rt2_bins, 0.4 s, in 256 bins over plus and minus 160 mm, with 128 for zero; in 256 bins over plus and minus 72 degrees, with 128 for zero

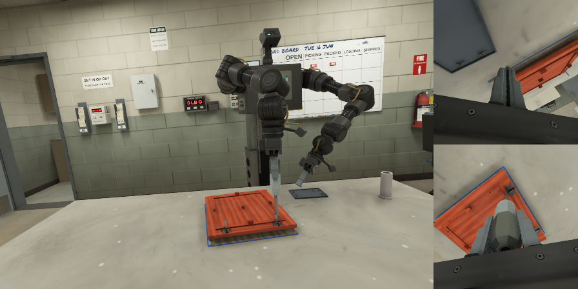R 659 -288 211, 0 0 -100, 89 -46 0, 34. L 466 -75 72, 9 -65 -75, 68 -51 52, 2. Base. Camera 1255 -586 428, -97 18 -16, 20 98 -9

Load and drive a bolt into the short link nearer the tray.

0 128 128 127 128 128 128 199 137 110 134 125 69 81 246 128 128 128
